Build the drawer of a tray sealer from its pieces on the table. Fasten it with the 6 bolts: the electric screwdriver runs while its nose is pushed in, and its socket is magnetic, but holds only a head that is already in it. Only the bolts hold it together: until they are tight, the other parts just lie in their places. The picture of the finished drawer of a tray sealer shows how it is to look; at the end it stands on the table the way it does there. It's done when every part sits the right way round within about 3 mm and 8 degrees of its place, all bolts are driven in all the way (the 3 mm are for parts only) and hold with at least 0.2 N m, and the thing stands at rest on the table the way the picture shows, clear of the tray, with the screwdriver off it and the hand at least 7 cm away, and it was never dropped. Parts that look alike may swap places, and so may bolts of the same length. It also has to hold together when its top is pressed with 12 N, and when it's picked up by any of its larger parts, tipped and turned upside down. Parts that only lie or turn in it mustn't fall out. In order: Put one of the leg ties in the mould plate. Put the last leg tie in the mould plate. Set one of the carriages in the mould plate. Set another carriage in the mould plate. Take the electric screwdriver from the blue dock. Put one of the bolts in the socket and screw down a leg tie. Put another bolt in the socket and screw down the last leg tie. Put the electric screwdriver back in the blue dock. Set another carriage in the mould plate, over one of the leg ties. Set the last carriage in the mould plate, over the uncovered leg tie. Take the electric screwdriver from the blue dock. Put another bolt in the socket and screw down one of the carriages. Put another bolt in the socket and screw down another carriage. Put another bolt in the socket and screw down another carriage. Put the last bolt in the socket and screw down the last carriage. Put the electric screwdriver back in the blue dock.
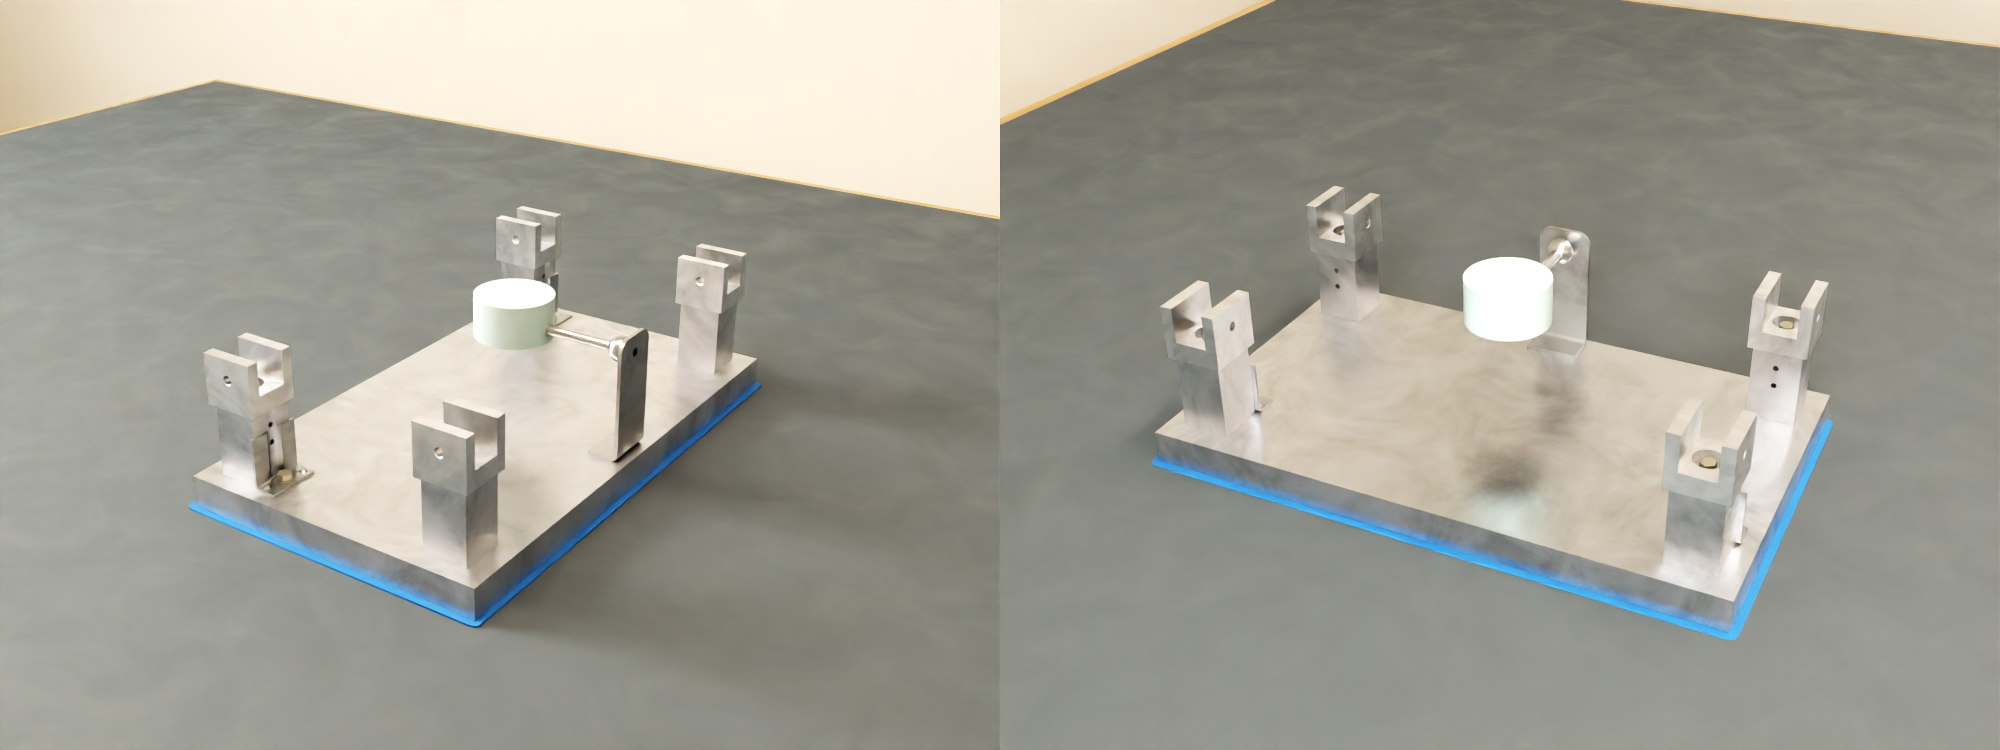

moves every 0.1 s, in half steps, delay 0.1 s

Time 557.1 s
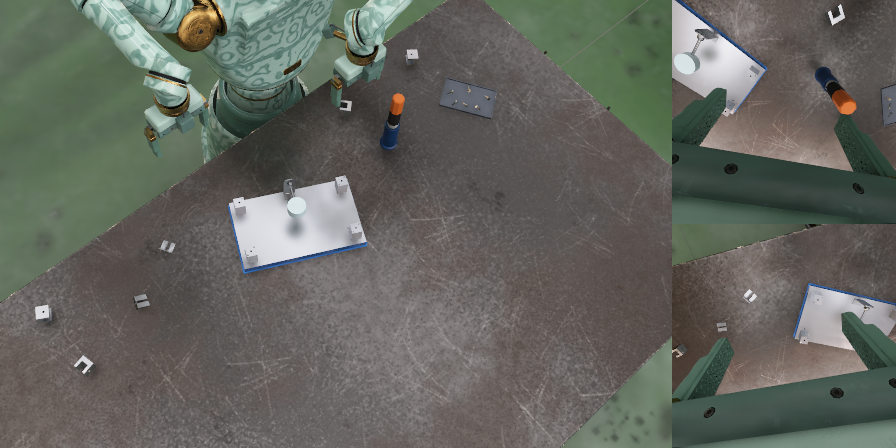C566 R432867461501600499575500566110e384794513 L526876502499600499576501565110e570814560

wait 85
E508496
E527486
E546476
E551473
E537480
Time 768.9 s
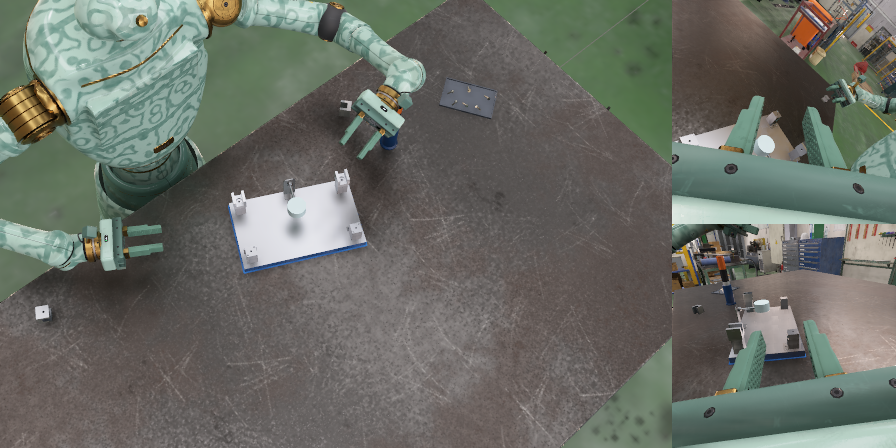C566 R420912425598504517518482403040e297900437 L523883465442525422420463547041e514891564

L503518524503550442500
L505518528506554441500
L508516533509558444500
L512514535512558450500
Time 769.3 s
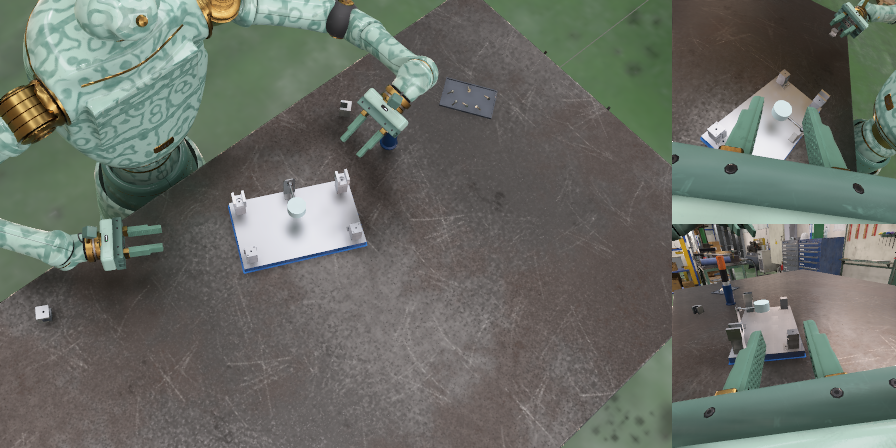C566 R420912425598504517518482403040e297900437 L523887470435551444432493573041e520879558

L515510532513554458500
L513506527512546468500
L510504522511534478500
L507502514508522485500
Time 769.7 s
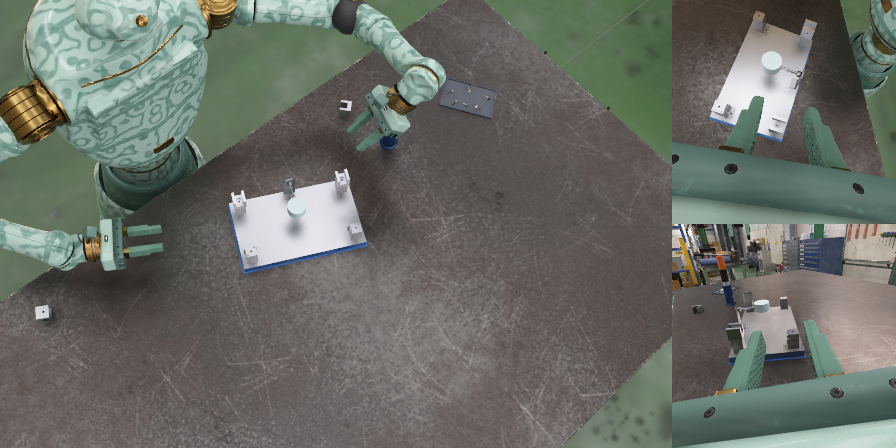C566 R420912425598504517518482403040e297900437 L526890477439575474464503593041e523866551

hold
L500500503
L499500502
hold
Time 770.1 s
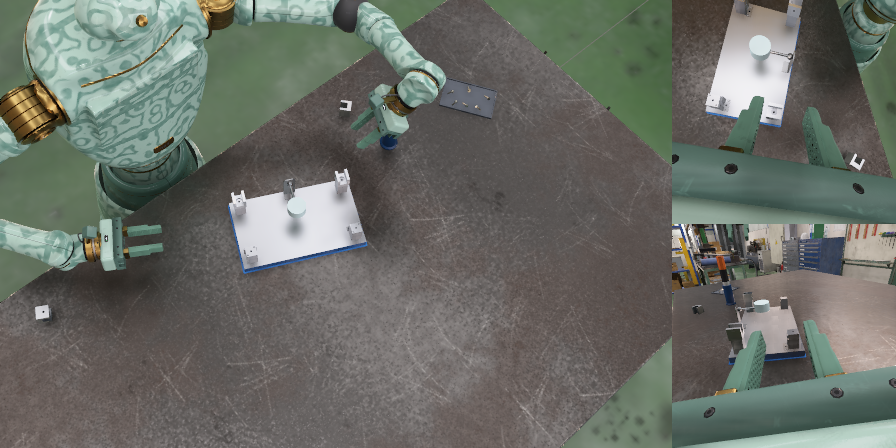C566 R420912425598504517518482403040e297900437 L527890479441579483474501596041e523862549

hold
B500502500
B500507500
B500515500
B500524499
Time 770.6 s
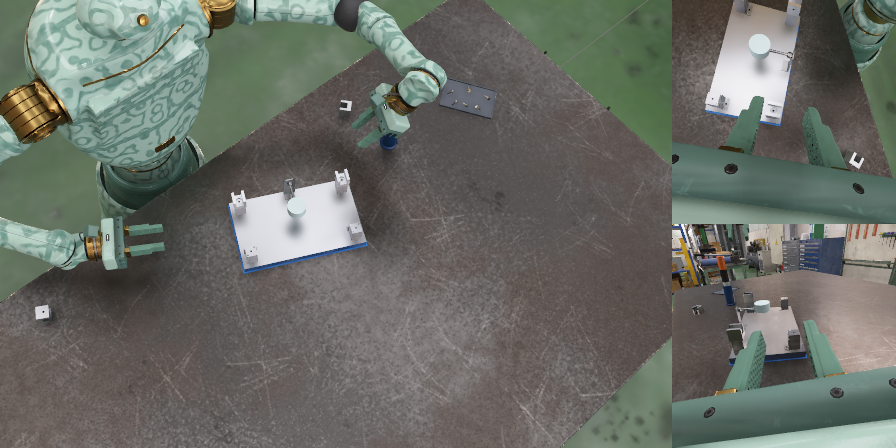C566 R422912427598504517518482403040e300900439 L529890481442579483474501596041e526862551

B500532499
B500538499
B500544499
B500550499
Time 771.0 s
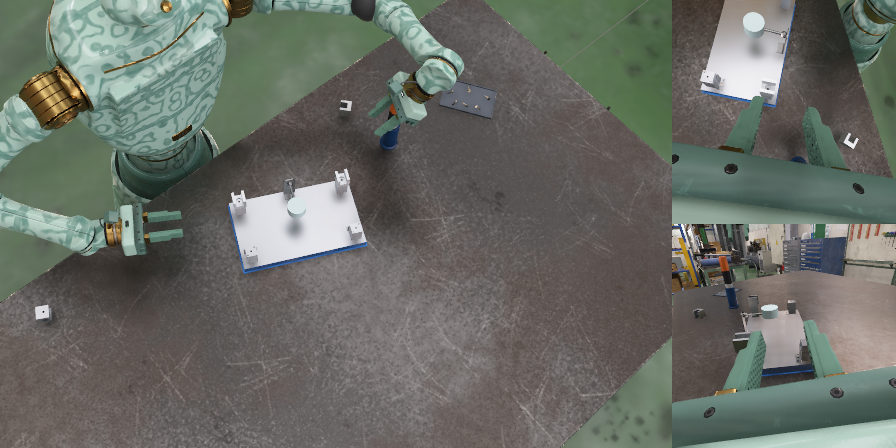C566 R432912436598504517518482403040e308900446 L539890489441579483474501597041e534862558

B500555499
B501558499
B501559499
B500560499
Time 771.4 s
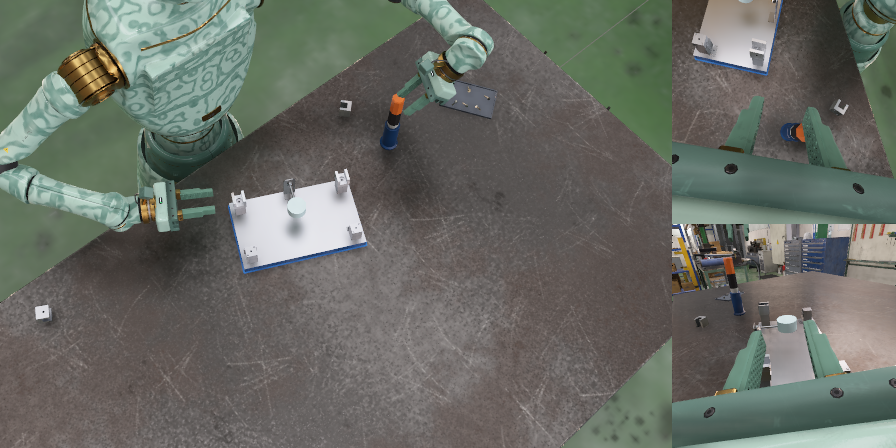C566 R450912451598504517517482403040e325900462 L557890504441579483474501597041e551862572

B500560499
B500558498
B500555498
B500551499
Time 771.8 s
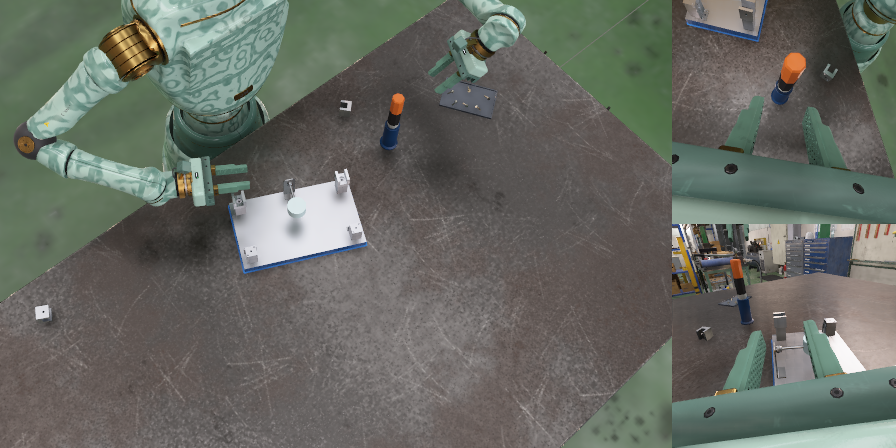C566 R468912468599505516517482403040e344900479 L576891520441579483475501597041e571862588

B500546499
B500540499
B500533500
B500526500
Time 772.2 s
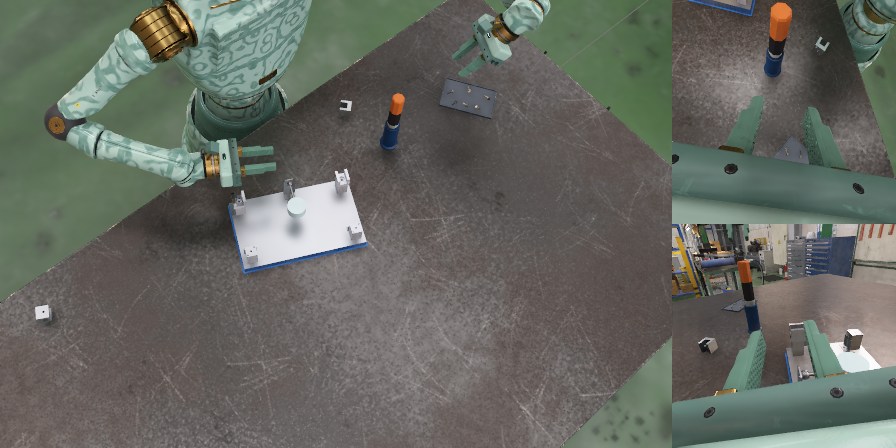C566 R482911480599505516517482403040e358900492 L590890532441579483475501597041e586862601

B501518500
B501509500
hold
hold
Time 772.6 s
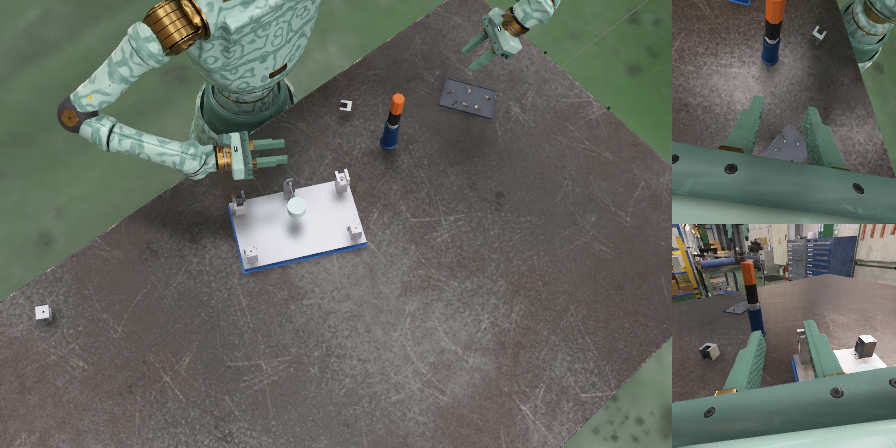C566 R487912484599505516517482403040e365900497 L595891536441579484475501597041e593862606

hold
hold
hold
hold
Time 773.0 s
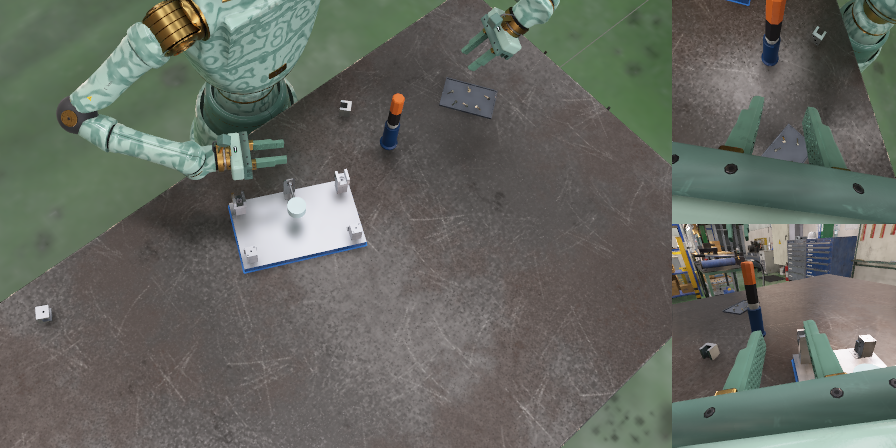C566 R487912484599505516517482403040e365900497 L595890536441579484475501597041e592862606

hold
hold
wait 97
R502498501 L500500500500498500503
R510494506500496497500 L505508504506492500500
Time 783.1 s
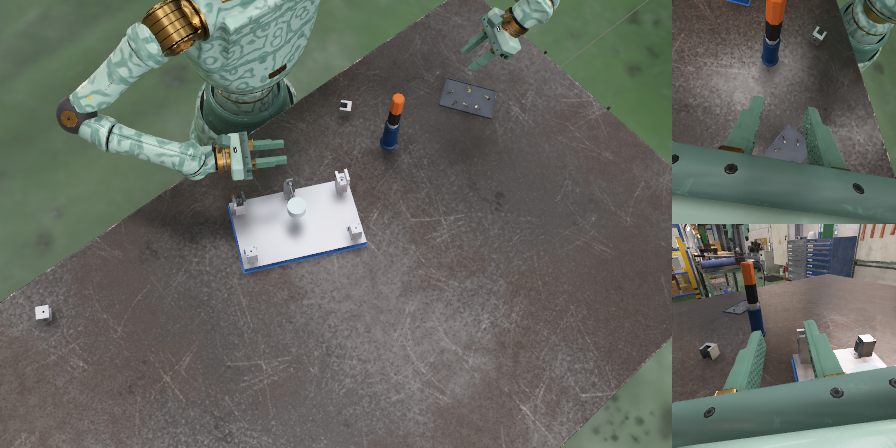C566 R487912483599504516517482403040e365900497 L595890536441579484475501597041e592862606

R524490512501490493505 L509518508514484496492
R543486523502482488500 L517534511524468494500
R559482532502472486500 L521548515532454493488
R574474542500462484500 L530562520540440490500
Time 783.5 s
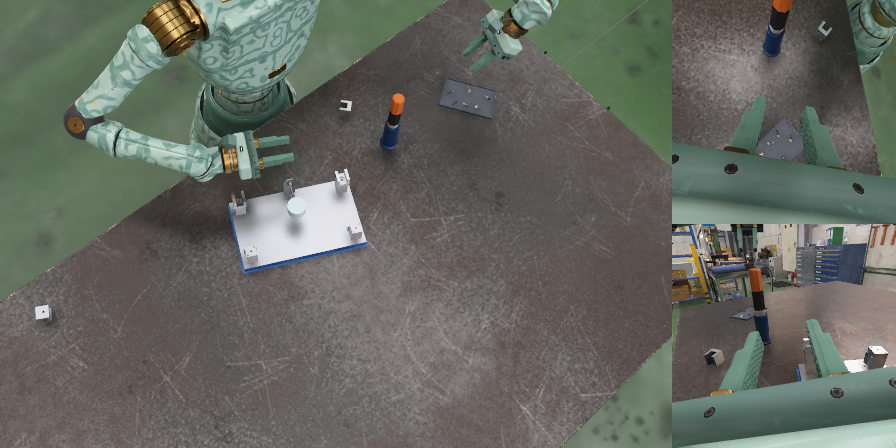C566 R492910486597500523523482404045e370904494 L597895537445582484462493592036e592864607

R583468547497454485500 L537570524544432488495
R584470553490448487500 L540578524543426487500
R577474558482444490505 L539580522540422484494
R572474561474442496500 L536580523537422484500
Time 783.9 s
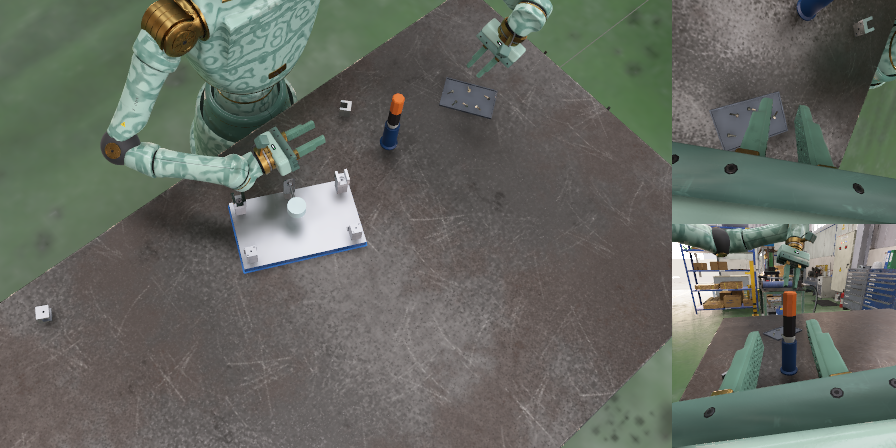C566 R509904496584490553549476417045e393913482 L605910542459590488423473558024e591869611

R567474560467442501500 L535578527533420483496e490538515
R566478559459442505500 L533576526530418481500
R564482557449444507500 L532576524527416481500
R561486549441448510500 L532576524522416480500
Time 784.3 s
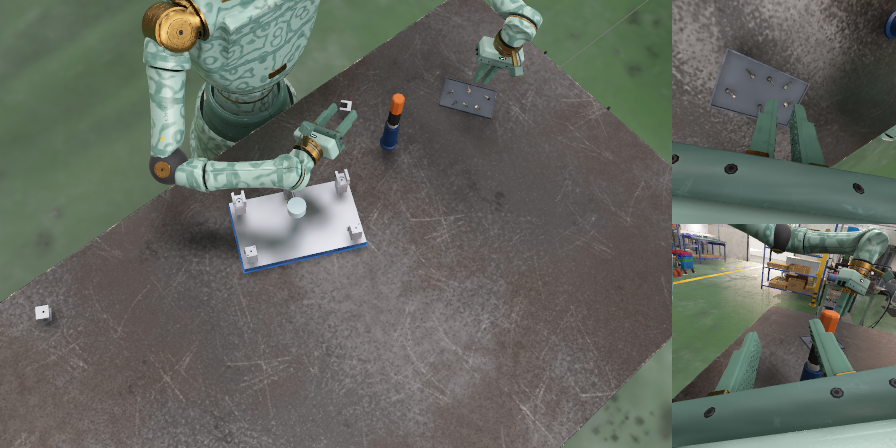C566 R523900508554505584578460452050e423908469 L613927547477597493403476498014e589876614

R556490539437454512500 L532574524518418479500
R551492533434462512500 L529566522514426480500
R547494525430468511500 L526554519509438484503
R547494516426476510500 L520538514506454487500
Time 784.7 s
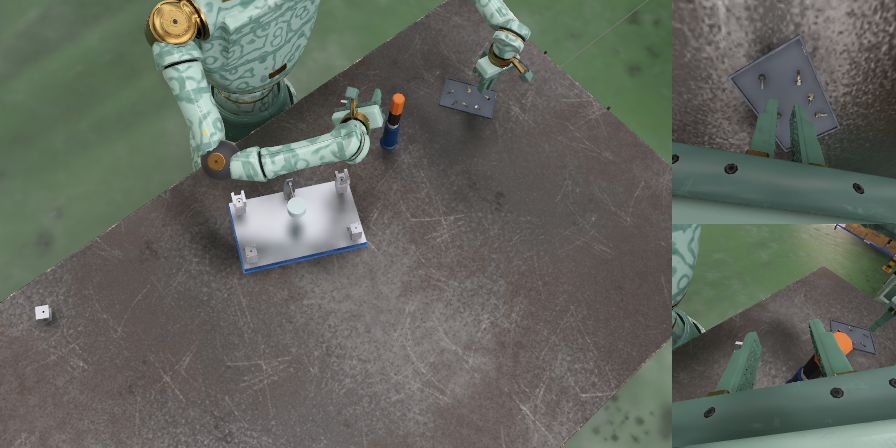C566 R537898517518553583591458507050e461881464 L621944553495600499423495436016e586885616

R545492509424480509500 L512524508505470491496
R543490502423486508500 L505512504501486496500
R542490497424490506500e577400563 L502502501
R539490494429494503500
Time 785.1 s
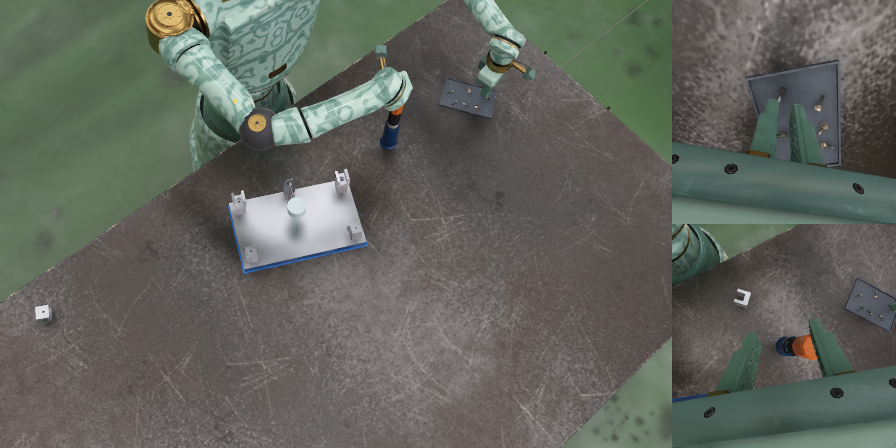C566 R545897518504587549590475536050e476862470 L624949555500600501436500423013e585887616

R533494492438496502500
R525500492452498501500
R517508496469500500500
R507512498484500500500
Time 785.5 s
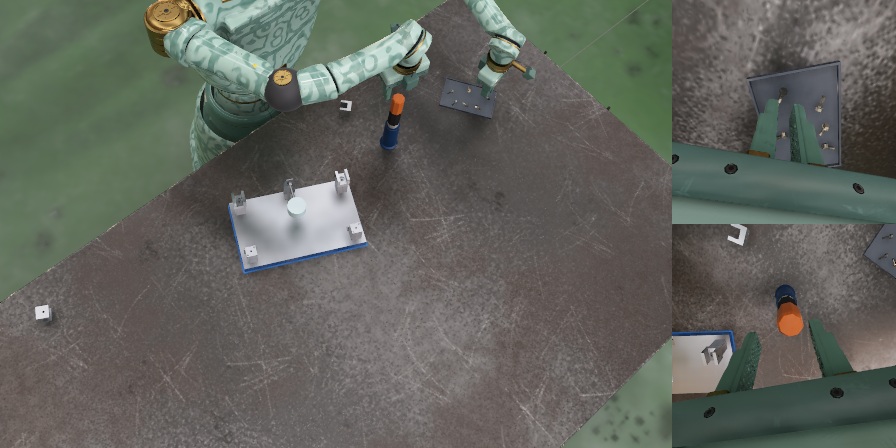C566 R553896516500600506589497546050e487848484 L624949555500600500436500423013e585887616

R501514498
R499510502498500499500
R499502502
hold
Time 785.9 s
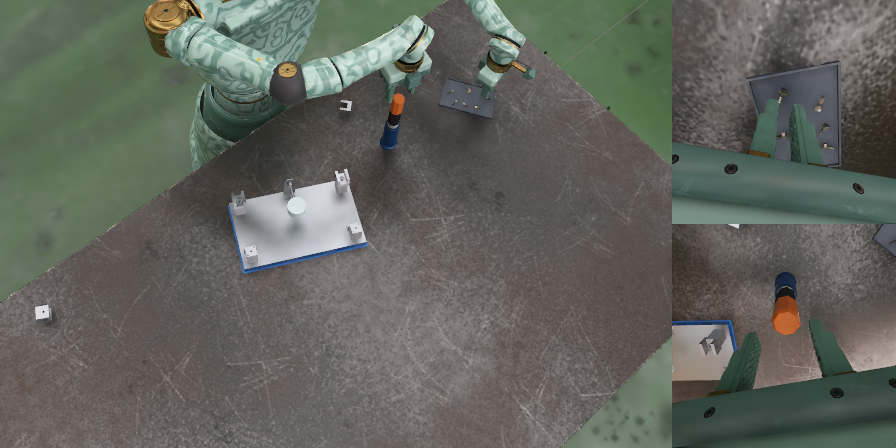C566 R554898515501600498589500546050e489848487 L624949555500600500436500423013e585887616

hold
hold
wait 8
R499504502
R499514504
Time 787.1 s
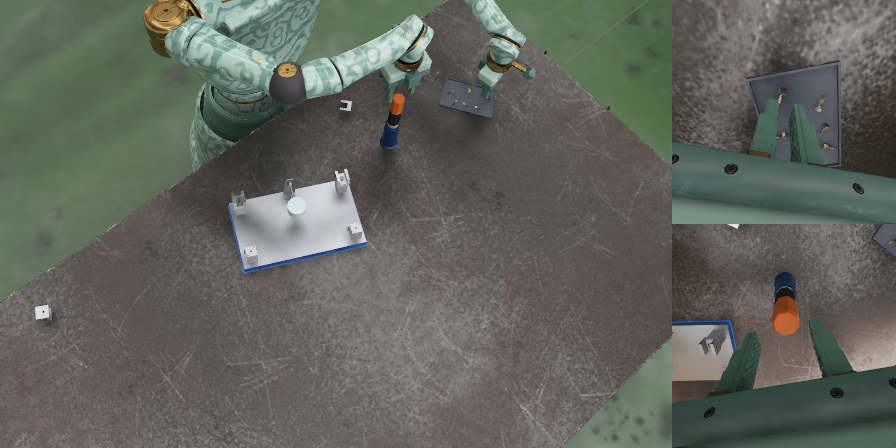C566 R554898515501600499589500546050e489848487 L624949555500600500436500423013e585887616

R498528506500498500500
R498542506
R500556503503498500500
R502566501
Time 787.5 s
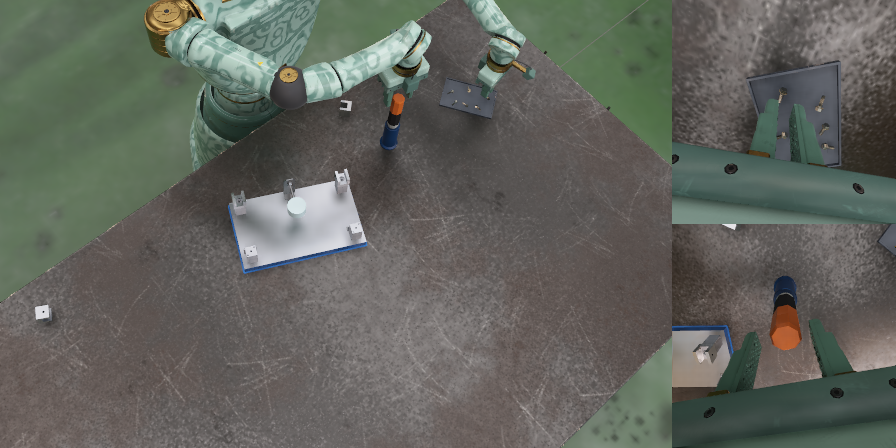C566 R554906516501600499588500547050e489851486 L624949555500600500436500423013e585887616

R501566498
R500558500
R500544500
R500526500
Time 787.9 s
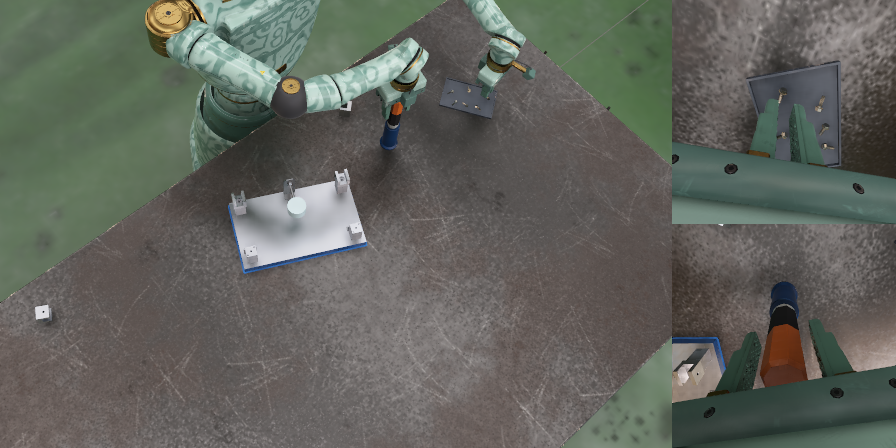C566 R554920516500600500588500547050e489861487 L624949555500600500436500423013e585887616

R500512500
hold
hold
R498498499498500499460
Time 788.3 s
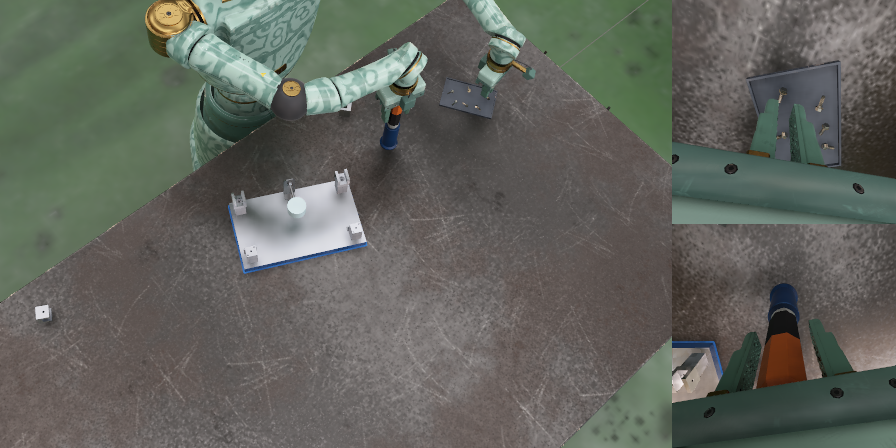C566 R554922516501600500588499547050e489862487 L624949555500600500436500423013e585887616

R498498499498500499460
R499498502500500500460
R499498502
hold
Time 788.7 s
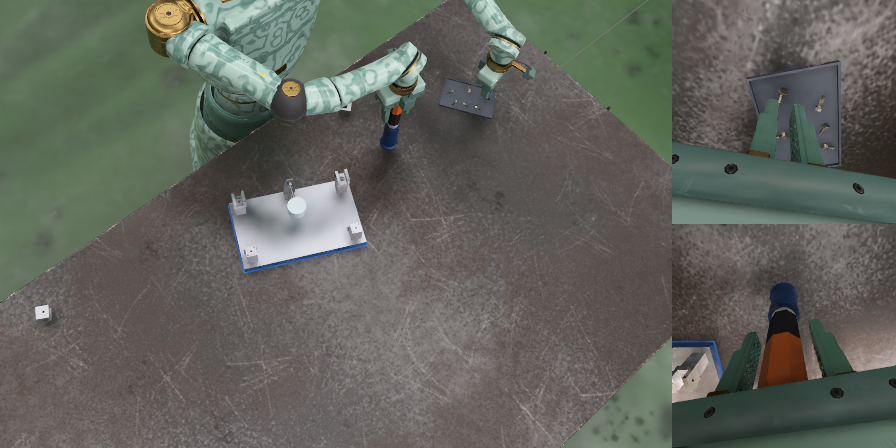C566 R554921516501600500588499547050e489862487 L624949555500600500436500423013e585887616

R500500500500500500460
hold
hold
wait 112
L497504503
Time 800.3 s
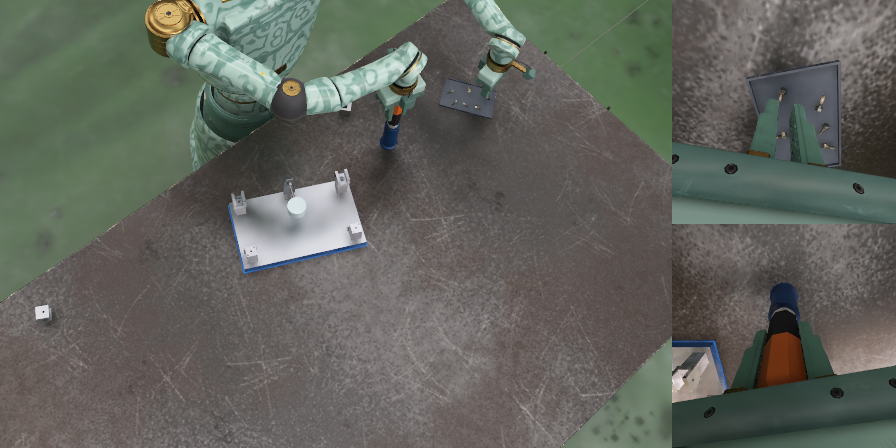C566 R554921516501600500588500547030e489862487 L624949555500600500436500423013e585887616

L498508506
L496514507
L495518506500498500500
L495518503
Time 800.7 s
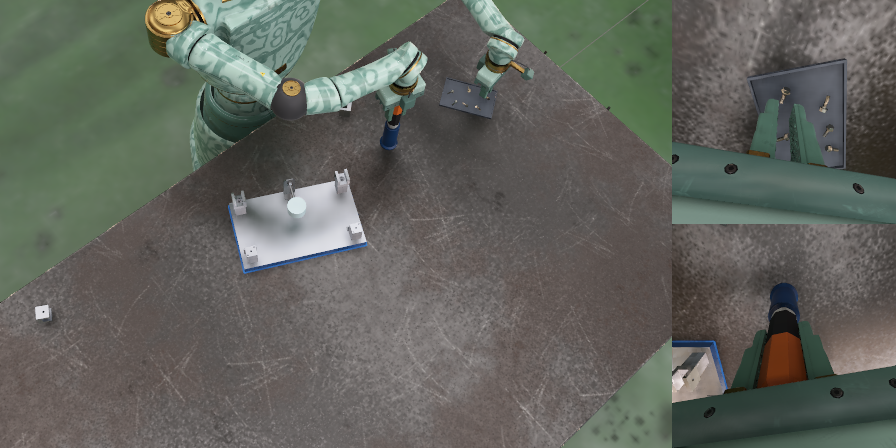C566 R554921516501600500588500547030e489862487 L623951556500600500436500423013e585888617

L496514502
L496506502
hold
hold
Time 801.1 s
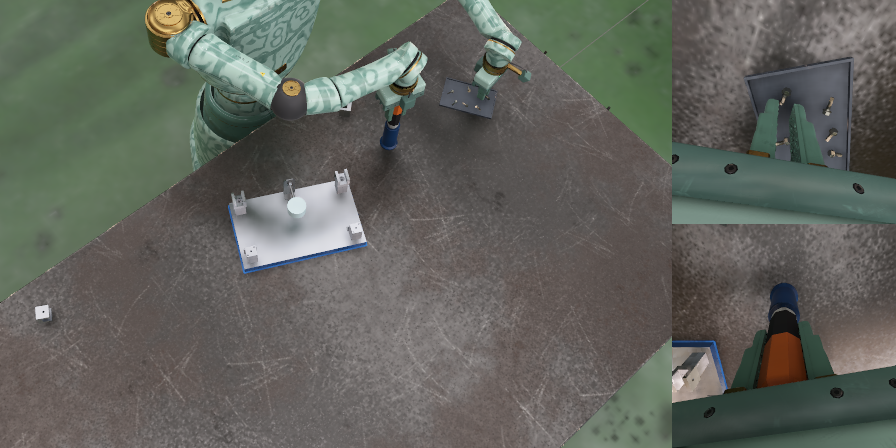C566 R554921516501600500588500547030e489862487 L622954556500600500437500423013e584889617

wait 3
L500500500
L502500501
L502502501
L500502500
L500504500
L502504501
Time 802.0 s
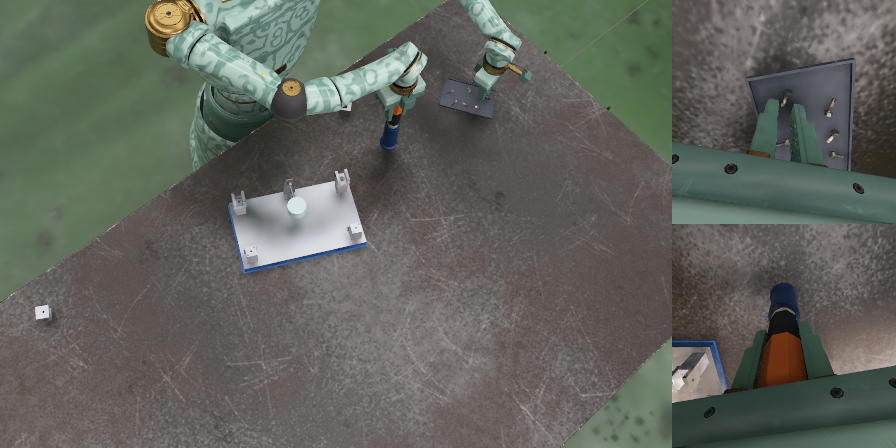C566 R554921516501600500588500547030e489862487 L623954557500600500437500423013e584889617

L500504503
L499504502
L499504502
L499498502
hold
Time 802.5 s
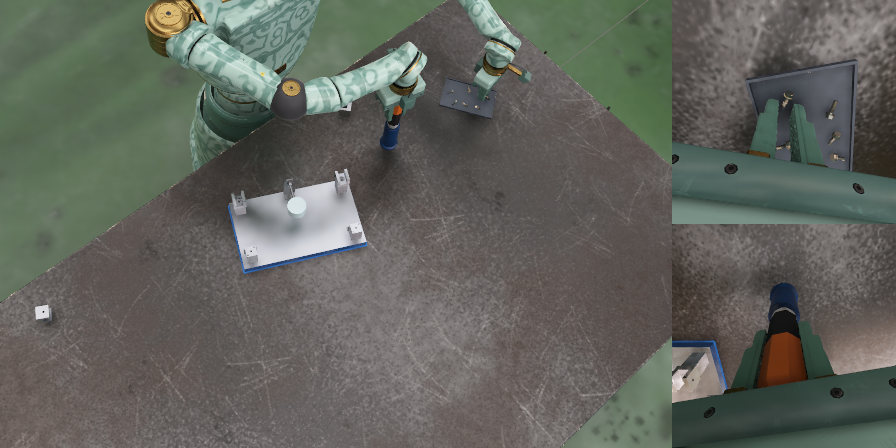C566 R554921516501600500588500547030e489862487 L623955557500600500437500423013e584890617

L500500500
L500500500
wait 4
R500494500
R500484500
R499464502 L498500499
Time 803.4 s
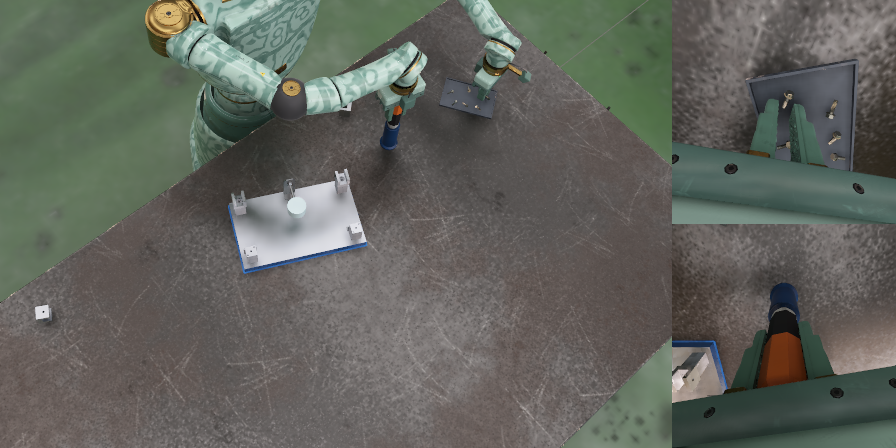C566 R554921516501600500588500547030e489862487 L623955557500600500437500423013e584890617

R496444505
R497428503
R497418500
R498414499
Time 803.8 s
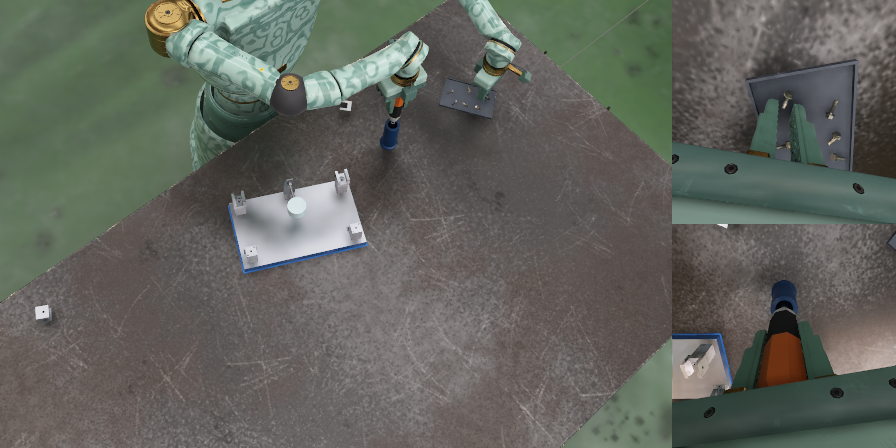C566 R554911516501600500588499547030e489856486 L623955557500600501437501423013e584890617

R500418500
R502434501
R502454501
R500472500
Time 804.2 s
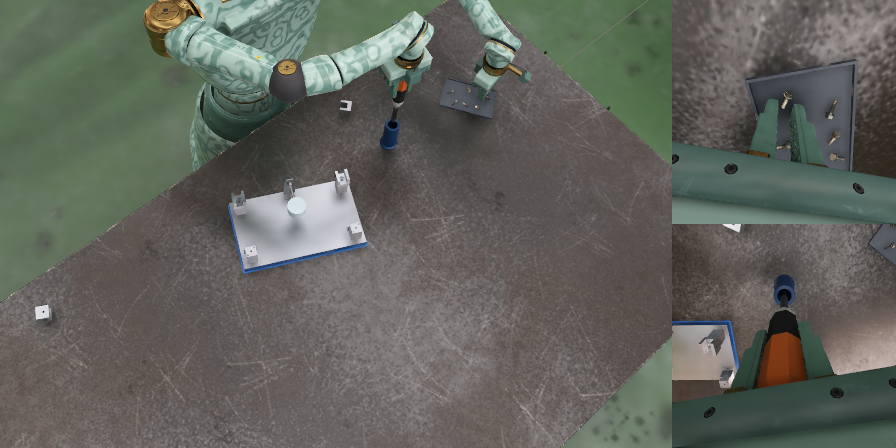C566 R554895516501600499588499547030e489845487 L623955557500600501437501423013e584890617

R499486502
hold
hold
R498498499 L500500500500500500487
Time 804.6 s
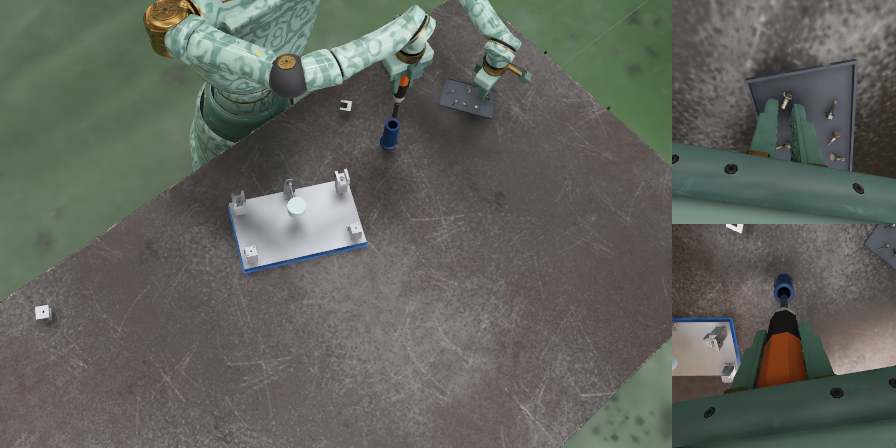C566 R554891516501600500588500547030e489843488 L623955557500600501437501423013e584890617

hold
hold
hold
hold
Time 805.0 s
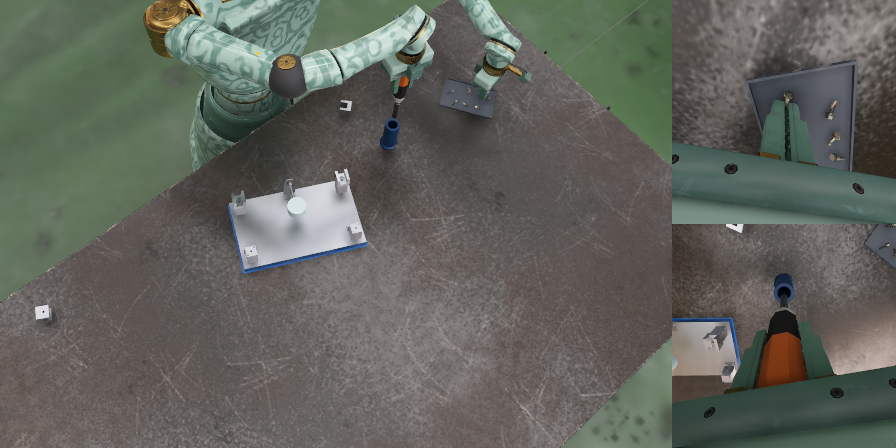C566 R554892516501600499588500547030e489843488 L623955557500600501437501423002e584890617

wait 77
L499500502500500500514
L499500502500500500507
L499500502
hold
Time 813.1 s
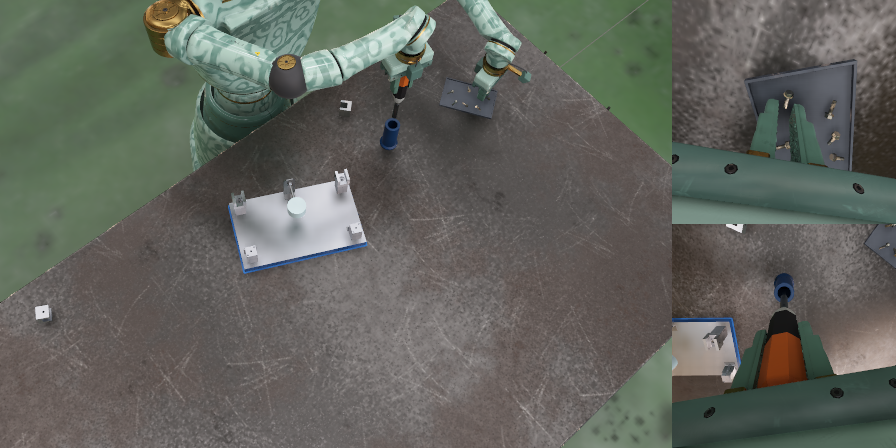C566 R554892516501600499588500547030e489843488 L623955557500600501437501423009e584890617

hold
L501498498
L503498497
L504498495
L503498497
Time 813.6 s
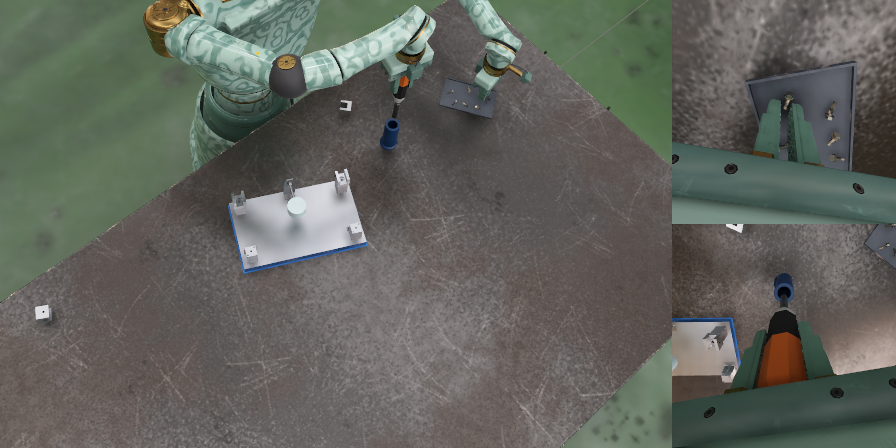C566 R554892516501600499588500547030e489843488 L623955556500600501437501423009e584890616

hold
L500500500
hold
hold
L500498500500500500491
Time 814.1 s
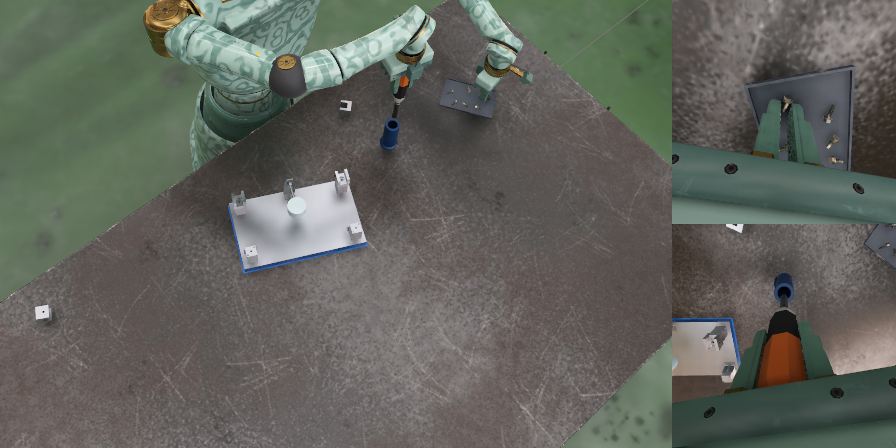C566 R554892516501600499588500547030e489843488 L624955556500600501437501423009e584890616

hold
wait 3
L499500502
hold
hold
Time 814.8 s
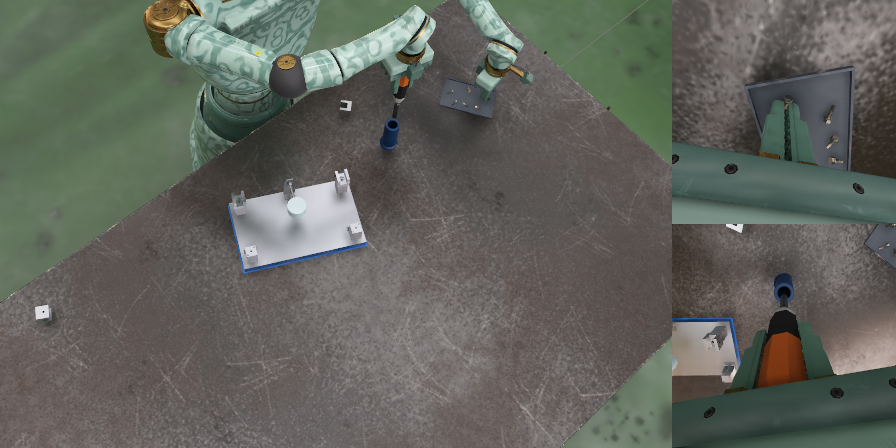C566 R554892516501600499588500547030e489843488 L624955556500600501437501423003e584890616

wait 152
R497496497 L499496502
R495496490 L497490500
R487492481 L489482501497502500500
R478490471 L475478502496506502500
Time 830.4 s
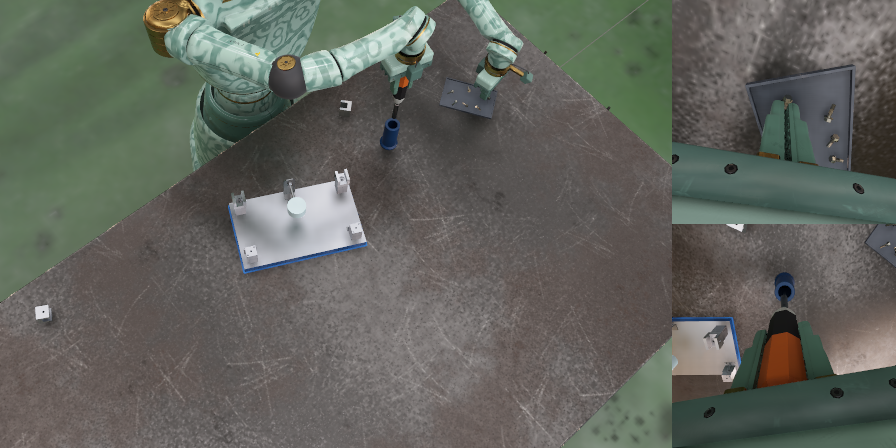C566 R554891515501600499588500547030e488843487 L624955556500600501437500423003e584889616

R466488463 L455476501490512505500
R455488457 L432474497485518508500
R447488457 L412478496480524512500
R443488462e453496450 L399482495477528512500
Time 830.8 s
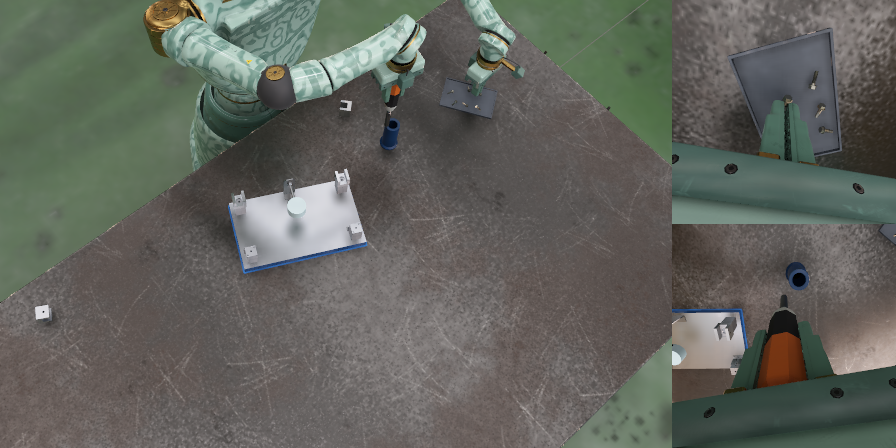C566 R547890508501600499588499547030e482841479 L615950556497600494431494428003e584888624

R439488469499500502500 L390484493471528512500
R435488474 L388484489470530511500
R433488480 L388484484468532510500
R432488484 L388486478467532508500
